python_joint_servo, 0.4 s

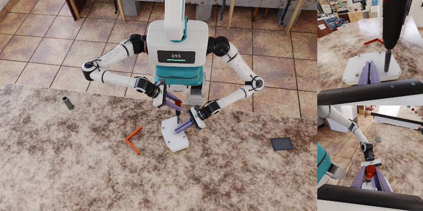R joints 96 44 -89 121 -69 48 -20, 366 34 1029, -3 72 -69, 100 3 0, 35. L joints 23 48 -52 119 -119 35 -17, 422 23 833, 36 -77 -52, -91 -42 0, 4. Torso joints 345. Base. Camera 1091 85 2176, -53 -12 -84, -11 99 -7
right.servo_j([1.683, 0.760, -1.558, 2.106, -1.201, 0.833, -0.348])
right.gripper.move(0.035)
left.servo_j([0.398, 0.836, -0.910, 2.077, -2.079, 0.605, -0.295])
left.gripper.move(0.004)
torso.move(0.345)
base.move(0.000, 0.000, 0.000)

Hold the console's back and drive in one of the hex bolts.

right.servo_j([1.683, 0.760, -1.557, 2.103, -1.197, 0.835, -0.351])
right.gripper.move(0.025)
left.servo_j([0.400, 0.834, -0.914, 2.071, -2.083, 0.615, -0.293])
left.gripper.move(0.007)
